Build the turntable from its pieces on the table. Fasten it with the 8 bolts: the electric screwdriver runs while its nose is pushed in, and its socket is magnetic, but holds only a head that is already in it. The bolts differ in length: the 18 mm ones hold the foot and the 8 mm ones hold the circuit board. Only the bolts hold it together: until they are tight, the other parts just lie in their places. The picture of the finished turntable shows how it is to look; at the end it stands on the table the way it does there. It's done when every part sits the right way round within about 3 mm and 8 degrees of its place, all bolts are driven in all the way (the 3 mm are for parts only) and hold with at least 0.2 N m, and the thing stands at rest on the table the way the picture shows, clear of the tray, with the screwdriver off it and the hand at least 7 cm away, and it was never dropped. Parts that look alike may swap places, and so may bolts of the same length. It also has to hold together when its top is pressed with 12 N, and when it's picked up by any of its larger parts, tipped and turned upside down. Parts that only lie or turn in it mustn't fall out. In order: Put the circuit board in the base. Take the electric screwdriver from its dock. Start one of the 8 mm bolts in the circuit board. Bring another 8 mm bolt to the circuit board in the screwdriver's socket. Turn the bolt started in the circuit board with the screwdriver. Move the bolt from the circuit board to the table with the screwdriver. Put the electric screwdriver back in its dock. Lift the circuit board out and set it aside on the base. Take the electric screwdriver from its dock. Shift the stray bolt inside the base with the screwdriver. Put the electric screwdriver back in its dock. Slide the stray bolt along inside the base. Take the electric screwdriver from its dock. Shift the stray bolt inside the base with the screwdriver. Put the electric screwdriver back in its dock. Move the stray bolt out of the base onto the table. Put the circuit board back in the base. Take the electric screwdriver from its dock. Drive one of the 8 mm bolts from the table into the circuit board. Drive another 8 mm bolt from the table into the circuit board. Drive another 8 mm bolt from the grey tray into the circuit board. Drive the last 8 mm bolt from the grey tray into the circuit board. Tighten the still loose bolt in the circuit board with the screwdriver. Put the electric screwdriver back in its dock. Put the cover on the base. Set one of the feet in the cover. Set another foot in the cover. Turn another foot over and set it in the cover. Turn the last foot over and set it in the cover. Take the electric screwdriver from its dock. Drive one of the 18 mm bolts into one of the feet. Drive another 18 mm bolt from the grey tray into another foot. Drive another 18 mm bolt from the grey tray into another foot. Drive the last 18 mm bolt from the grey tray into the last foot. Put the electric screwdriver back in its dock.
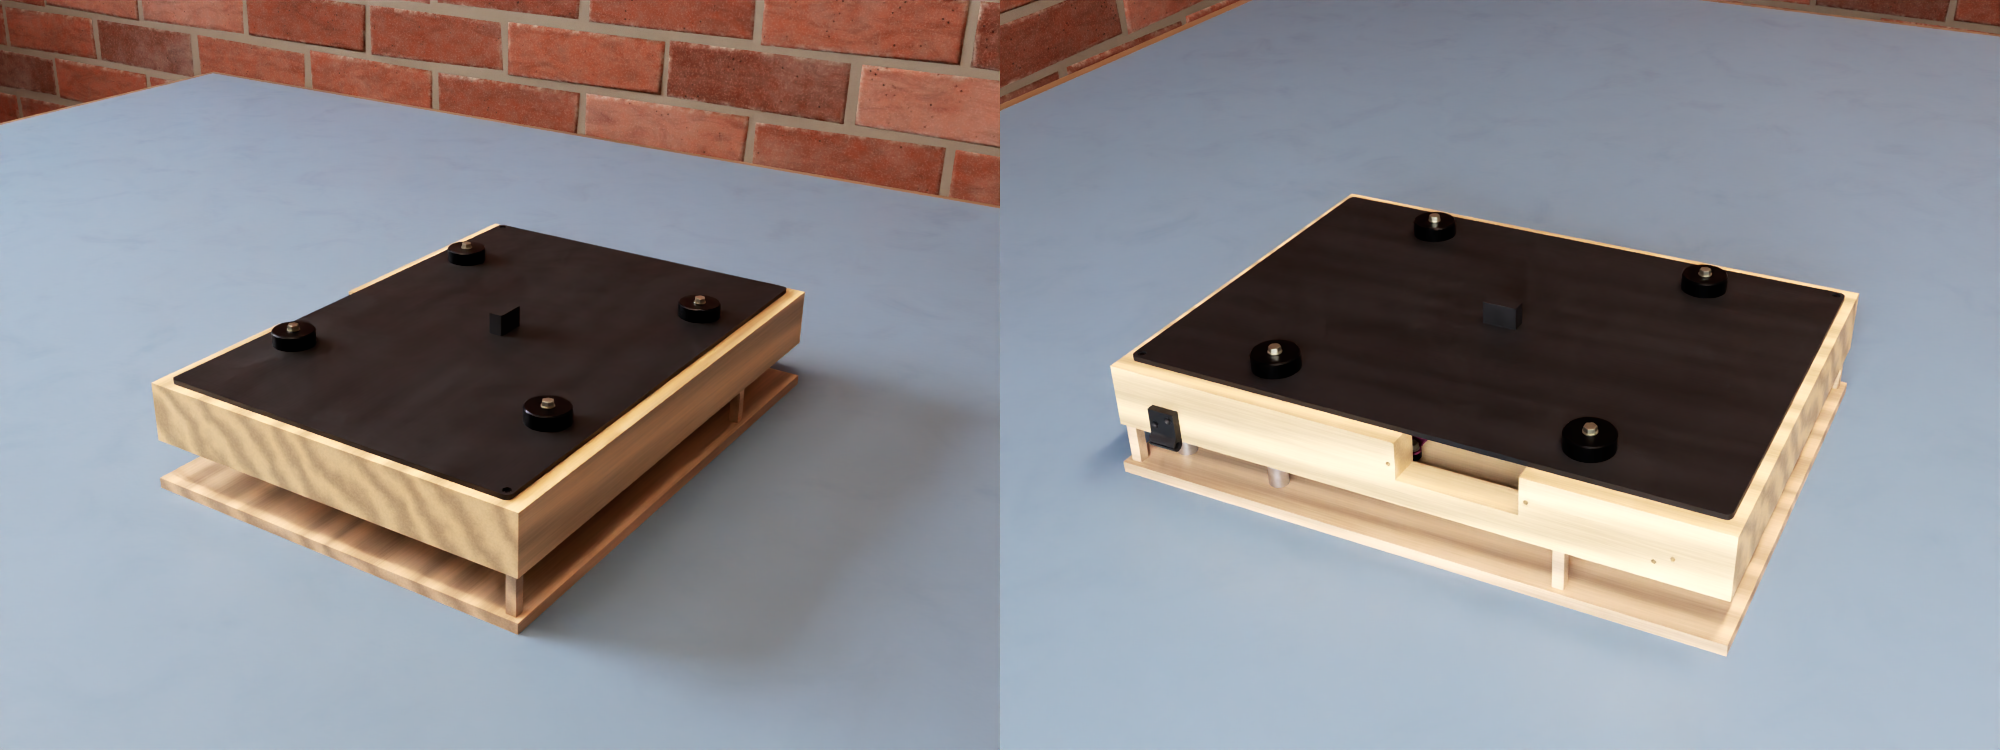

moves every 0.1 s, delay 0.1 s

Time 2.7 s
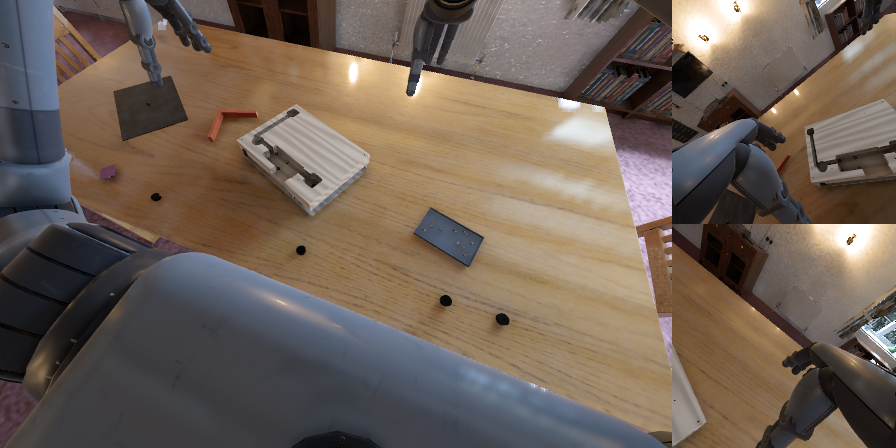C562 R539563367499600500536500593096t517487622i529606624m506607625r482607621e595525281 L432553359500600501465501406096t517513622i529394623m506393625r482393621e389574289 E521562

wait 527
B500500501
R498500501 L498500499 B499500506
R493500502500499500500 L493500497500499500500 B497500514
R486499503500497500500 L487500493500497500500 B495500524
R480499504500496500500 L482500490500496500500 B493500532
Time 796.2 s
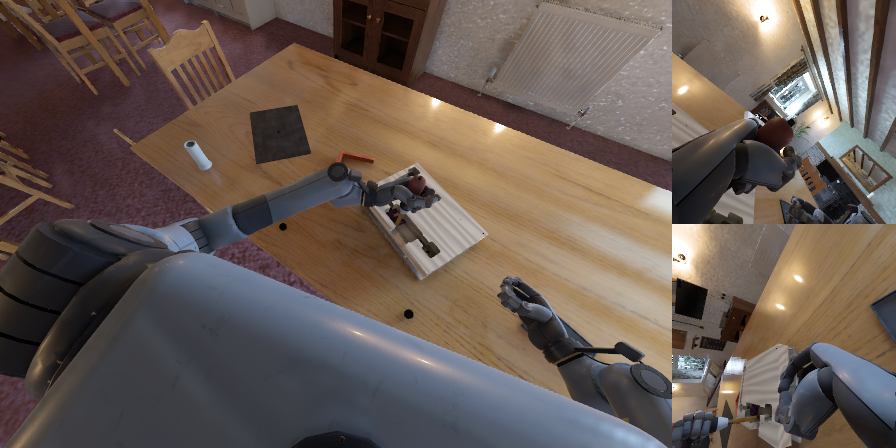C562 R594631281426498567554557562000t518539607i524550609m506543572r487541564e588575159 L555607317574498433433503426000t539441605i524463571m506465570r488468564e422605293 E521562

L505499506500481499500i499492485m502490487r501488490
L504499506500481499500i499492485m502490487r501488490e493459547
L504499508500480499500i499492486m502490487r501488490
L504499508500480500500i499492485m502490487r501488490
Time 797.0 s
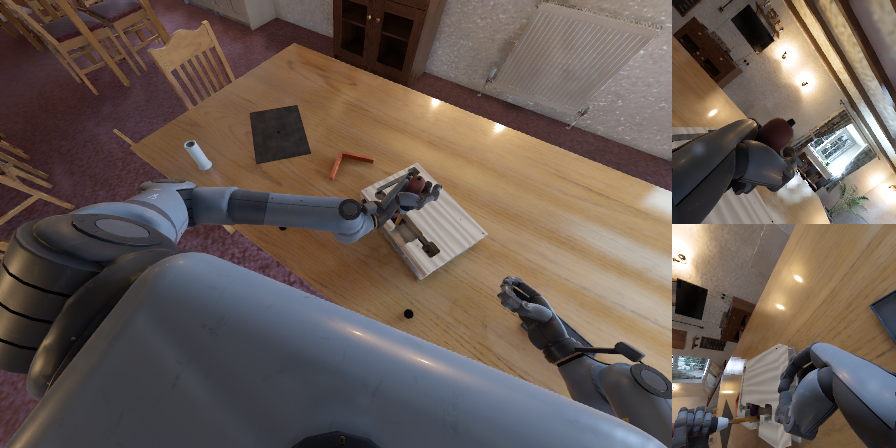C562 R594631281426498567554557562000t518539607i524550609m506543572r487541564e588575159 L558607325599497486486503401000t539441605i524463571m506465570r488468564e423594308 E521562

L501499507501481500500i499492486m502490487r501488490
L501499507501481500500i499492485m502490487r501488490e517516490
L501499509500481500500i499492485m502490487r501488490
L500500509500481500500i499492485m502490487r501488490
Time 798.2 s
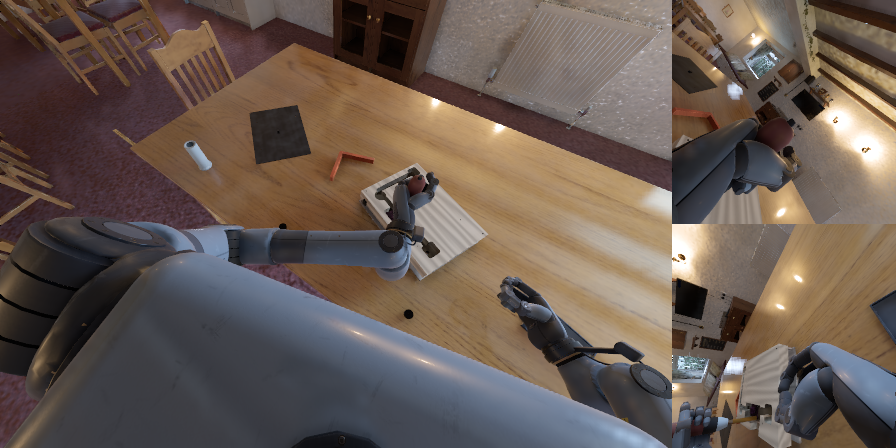C562 R594631281426498567554557562000t518539607i524550609m506543572r487541564e588575159 L557607334587497550550502413000t539441605i524463571m506465570r488468564e441610294 E521562

Li499492485m502490487r501488490
Li499492485m502490487r501488490
Li499492485m502490487r501488490
Li499492485m502490487r501488490
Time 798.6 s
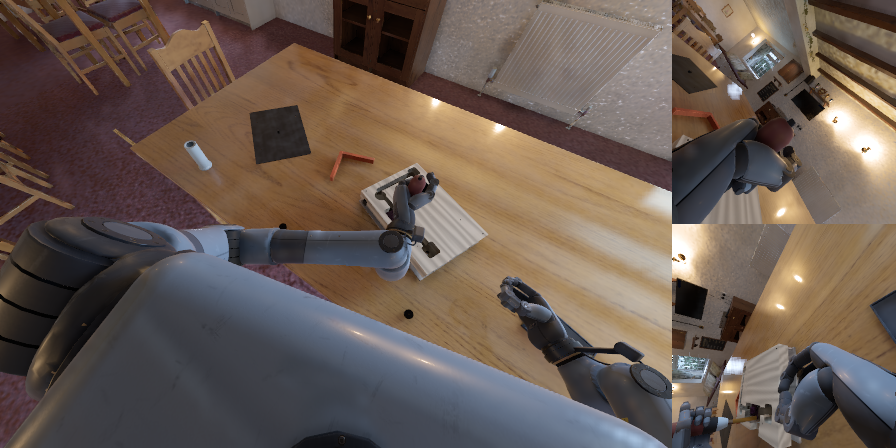C562 R594631281426498567554557562000t518539607i524550609m506543572r487541564e588575159 L557607334587497549550503413000t539441605i524463571m506465570r488468564e441610294 E521562

Li499492485m502490487r501488490
Li499492485m502490487r501488490
L500498500i499492485m502490487r501488490
L500496500i499492486m502490487r501488490
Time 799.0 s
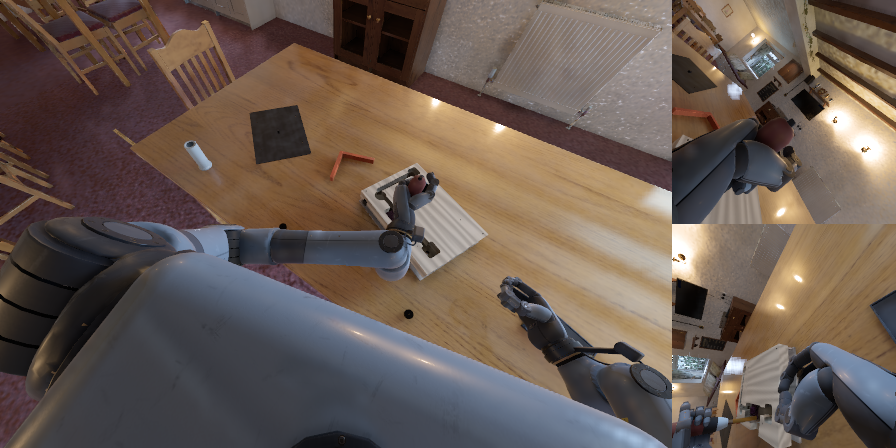C562 R594631281426498567554557562000t518539607i524550609m506543572r487541564e588575159 L557607334587497549549503413000t539441605i524463571m506465570r488468564e441610294 E521562

L500494500i499492486m502490487r501488490
L501493499500503501500i499492485m502490488r501488490
L501494497500507501500i499492485m502490487r501488490
L501495495500512501500i499492485m502490487r501488490e485489513
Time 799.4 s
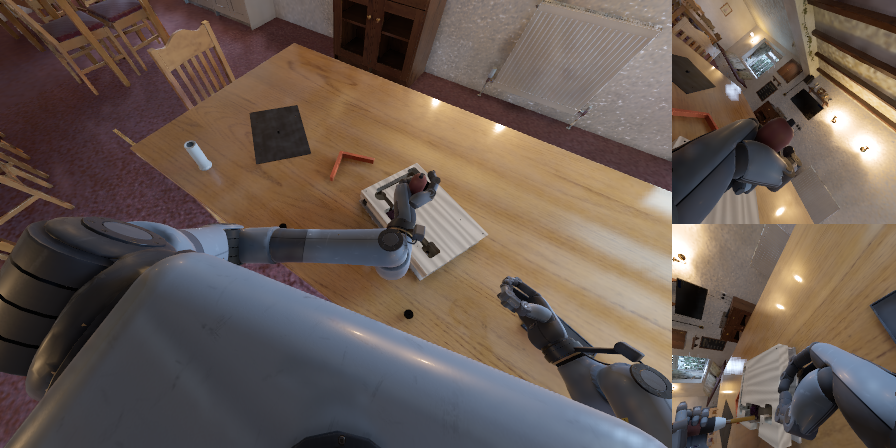C562 R594631281426498567554557562000t518539607i524550609m506543572r487541564e588575159 L557605334588497547547503412000t539441605i524463571m506465570r488468564e439609296 E521562

L502496493500516501500i499492486m502490487r501488490
L502497492500518500500i499492486m502490487r501488490
L501498491499519500500i499492485m502490487r501488490
L501499491499519501500i499492485m502490487r501488490
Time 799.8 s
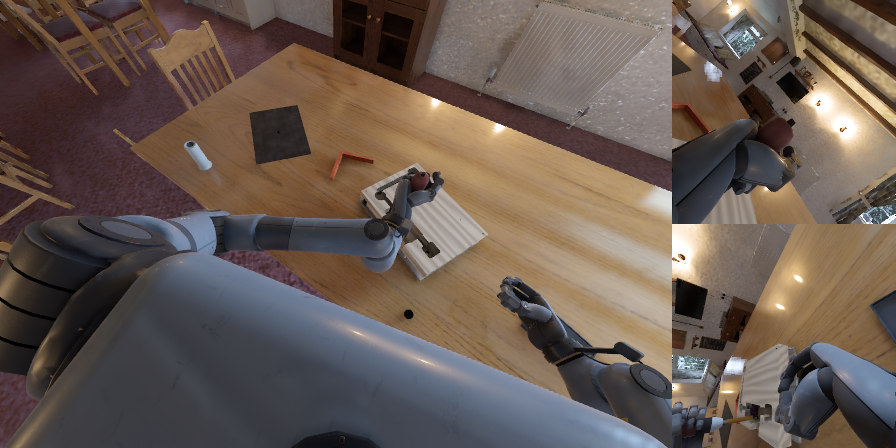C562 R594631281426498567554557562000t518539607i524550609m506543572r487541564e588575159 L559604330597497524524503403000t539441605i524463571m506465570r488468565e431603302 E521562

L500499492500519501500i499492485m502490487r501488490
L499500493500519501500i499492485m502490487r501488490
L498500493500520501500i499492486m502490487r501488490
L498500493500520501500i499492486m502490488r501488490e487479513
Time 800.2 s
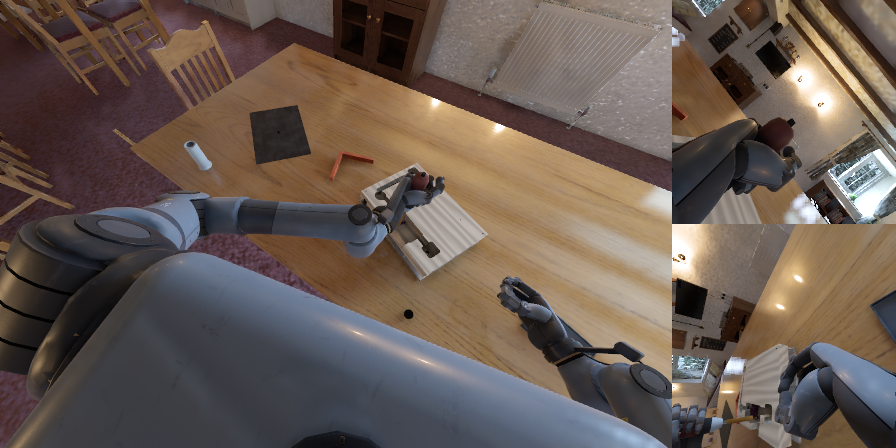C562 R594631281426498567554557562000t518539607i524550609m506543572r487541564e588575159 L559604326600497495496502400000t539441605i524463571m506465570r488468565e423594308 E521562

L498500493500519501500i499492485m502490488r501488490
L497500493500519501500i499492485m502490487r501488490
L496499494501519500500i499492485m502490487r501488489
L496499494501519500500i499492485m502490487r501488489
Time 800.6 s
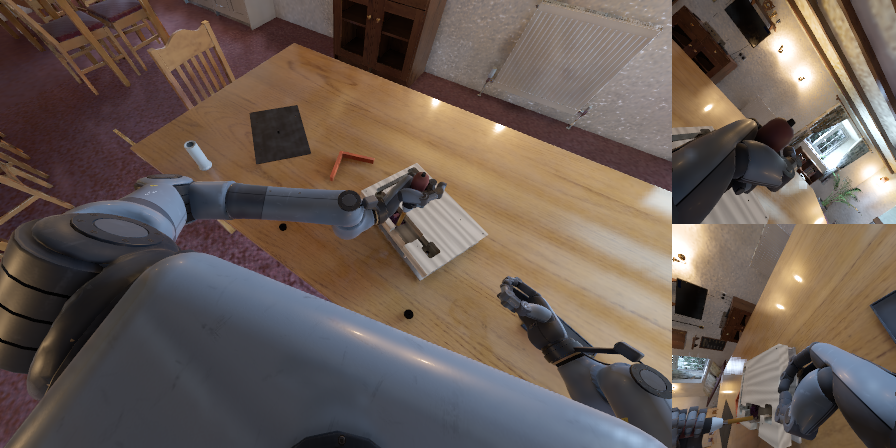C562 R594631281426498567554557562000t518539607i524550609m506543572r487541564e588575159 L558604322594497467467502406000t539441605i524463571m506464570r488468565e419590309 E521562

L496500493500519501500i499492485m502490487r501488489
L495500494500519501500i499492486m502490487r501488490
L494501494500519501500i499492486m502490487r501488490
L493501495501519501500i499492486m502490487r501488490
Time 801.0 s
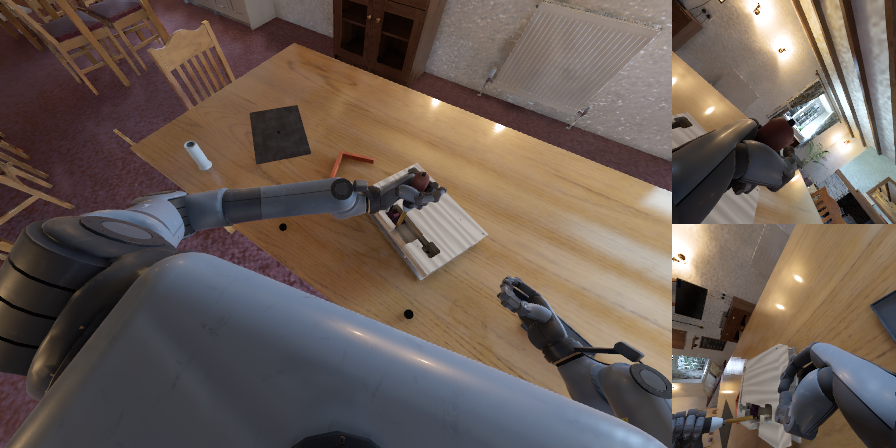C562 R594631281426498567554557562000t518539607i524550609m506543572r487541564e588575159 L556604318581497441441502419000t539441605i524463571m506464570r488468564e420601298 E521562

L493500495501519500500i499492485m502490487r501488490
L494499496500519500500i499492485m502490487r501488490
L494498496501519500500i499492485m502490487r501488489
L493498496501519500500i499492486m502490487r501488489
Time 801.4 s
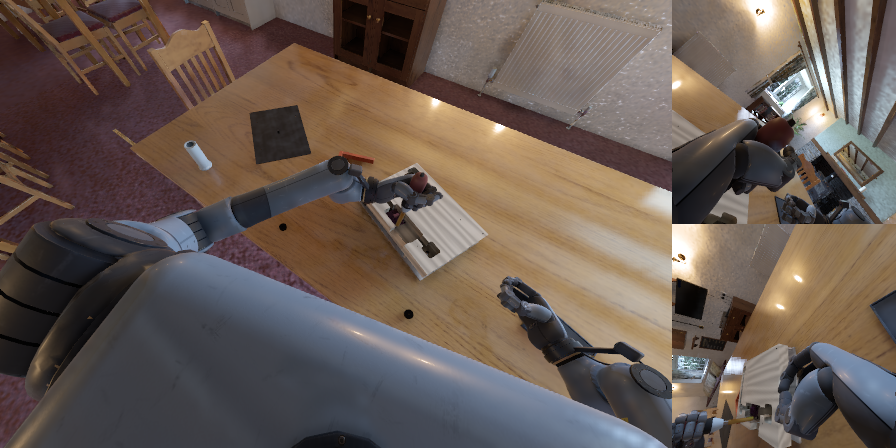C562 R594631281426498567554557562000t518539607i524550609m506543572r487541564e588575159 L553604316563497423423502437000t539441605i524463571m506464570r488468565e424603298 E521562

L492499496501519501500i499492486m502490487r501488489
L493499496501519501500i499492486m502490487r501488490
L495499496501519501500i499492485m502490487r501488490
L498500496501519503500i499492485m502490487r501488490
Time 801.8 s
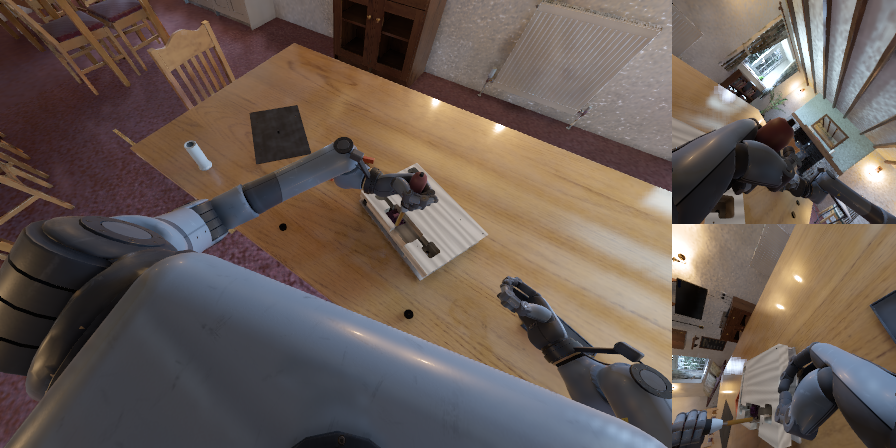C562 R594631281426498567554557562000t518539607i524550609m506543572r487541564e588575159 L549604313539497408408502461000t539441605i524463571m506465570r488468564e431602303 E521562

L501501494502518506500i499492485m502490487r501488490
L505501493503516508500i499492486m502490487r501488490
L507502493504515509500i499492486m502490487r501488490
L508501493504515509500i499492485m502490487r501488489
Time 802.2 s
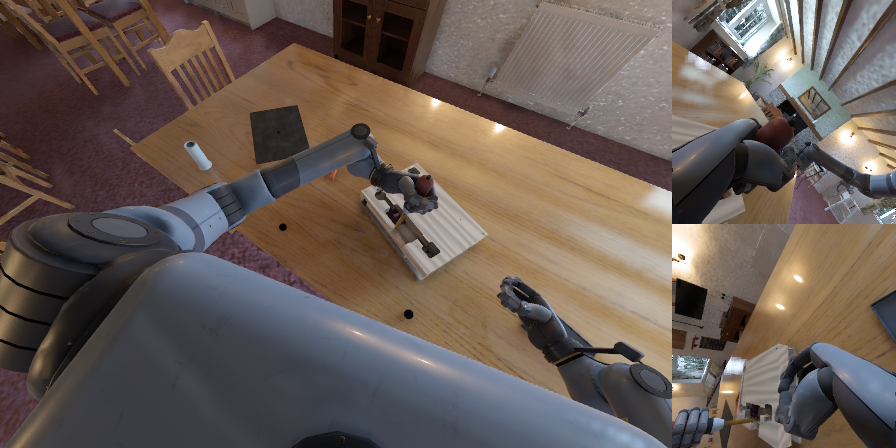C562 R594631281426498567554557562000t518539607i524550609m506543572r487541564e588575159 L549605310511501401401493489000t539441605i524463571m506464570r488468565e443596313 E521562

L508501493505515509500i499492485m502490487r501488489
L506501495505512507500i499492485m502490487r501488489e520485514
L504500496504508505500i499492486m502490487r501488490
Li499492486m502490487r501488490
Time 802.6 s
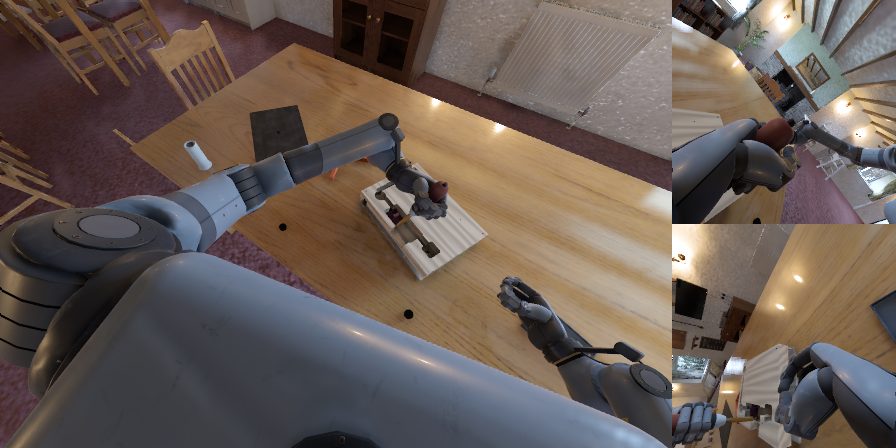C562 R594631281426498567554557562000t518539607i524550609m506543572r487541564e588575159 L551606308490506401402481508000t539441605i524463571m506465570r488468564e453591319 E521562

L500499499i499492486m502490487r501488490
Li499492485m502490487r501488489
Li499492485m502490487r501488489
Li499492485m502490487r501488489
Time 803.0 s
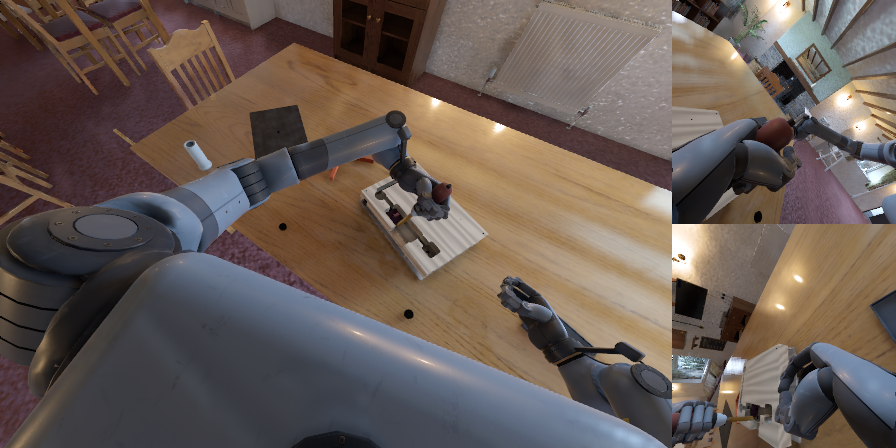C562 R594631281426498567554557562000t518539607i524550609m506543572r487541564e588575159 L552606307489507401403480510000t539441605i524463571m506465570r488468564e453590319 E521562

Li499492486m502490487r501488490
L500500500i499492486m502490487r501488490
L499501500i499492486m502490487r501488490
L499503500501501500500i499492485m502490487r501488490
L499504500i499492485m502490487r501488489
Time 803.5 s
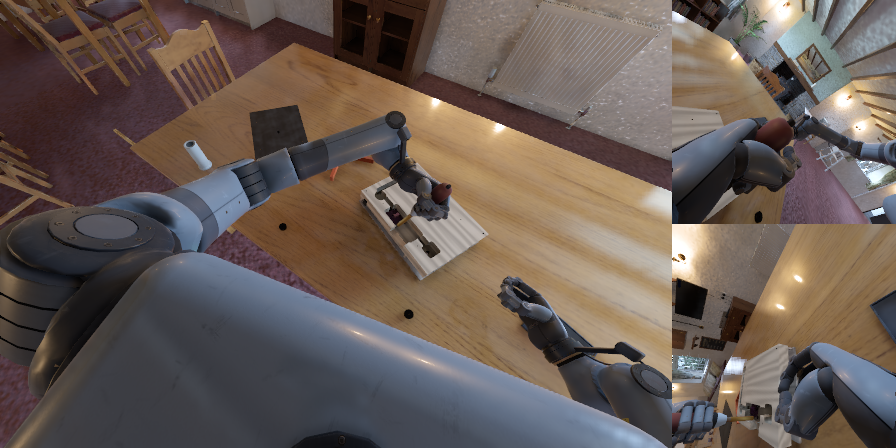C562 R594631281426498567554557562000t518539607i524550609m506543572r487541564e588575159 L552607307488507401403480510000t539441605i524463571m506464570r488468565e453590319 E521562

L499504500i499492485m502490487r501488489
L498505500i499492486m502490487r501488489
L499504499i499492486m502490487r501488490
L500502499i499492486m502490487r501488490
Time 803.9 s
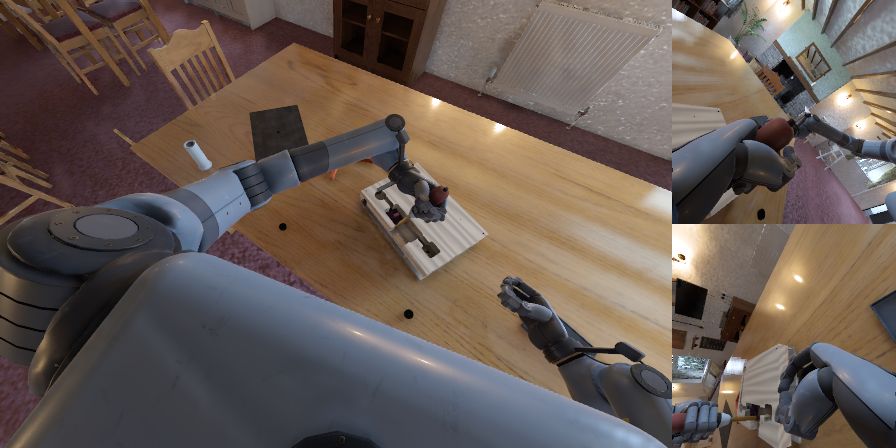C562 R594631281426498567554557562000t518539607i524550609m506543572r487541564e588575159 L551609307488507401403480511000t539441605i524463571m506465570r488468564e454591318 E521562

L499501499i499492485m502490487r501488490
L498501500i499492485m502490487r501488489
Li499492485m502490487r501488489
L498501501i499492486m502490487r501488489
